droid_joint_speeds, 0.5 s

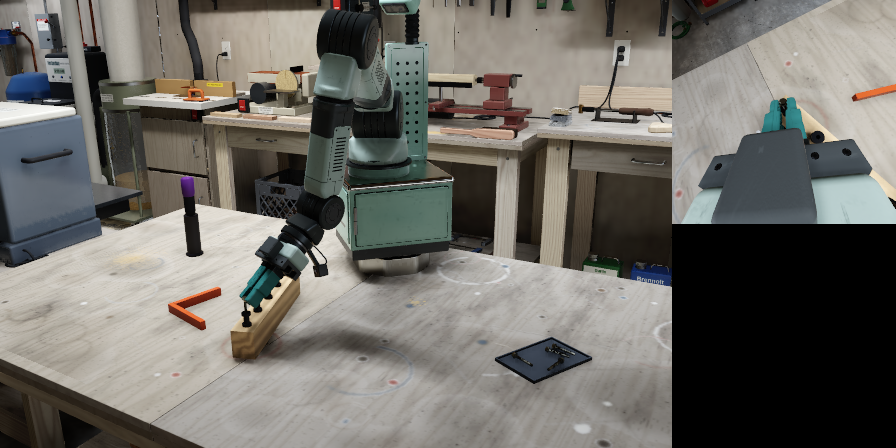R joints 24 53 -12 127 26 -45 10, 371 -384 110, 34 -69 -63, -89 -45 1, 11. Camera 1541 -449 627, -93 19 -31, 21 98 -3

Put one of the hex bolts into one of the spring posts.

[0.01, 0.05, 0.01, -0.02, -0.01, -0.03, 0.02, 1.00]
